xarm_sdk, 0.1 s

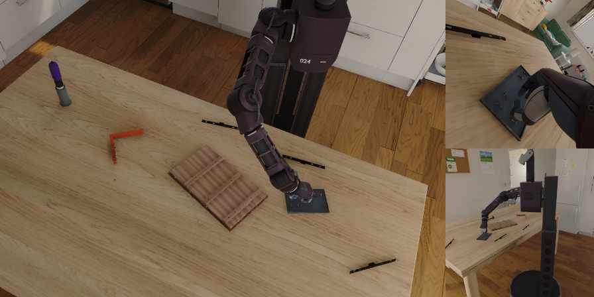R 494 -33 22, 0 0 -100, -22 97 0, 2, tips 15 29 91, 15 50 91, 5 37 63, -8 34 55, -18 32 50. Base. Camera 1217 -361 1208, -62 4 -79, -1 100 6
arm.set_servo_cartesian([494.1, -33.1, 22.0, 179.9, 0.0, -167.1])
arm.set_gripper_position(20)
arm.move_thumb(14.8, 28.9, 90.9)
arm.move_index(15.3, 49.9, 91.2)
arm.move_middle(5.1, 36.9, 62.6)
arm.move_ring(-8.3, 34.2, 55.2)
arm.move_little(-17.9, 32.5, 50.2)
base.move(0.0, 0.0, 0.0)

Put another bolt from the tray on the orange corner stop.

arm.set_servo_cartesian([487.8, -33.5, 14.4, 179.8, 0.0, -168.1])
arm.set_gripper_position(17)
arm.move_thumb(15.3, 28.6, 91.1)
arm.move_index(15.3, 49.8, 91.1)
arm.move_middle(5.1, 37.0, 62.8)
arm.move_ring(-8.3, 34.2, 54.7)
arm.move_little(-17.4, 32.3, 49.7)
base.move(-0.1, -0.1, 0.0)
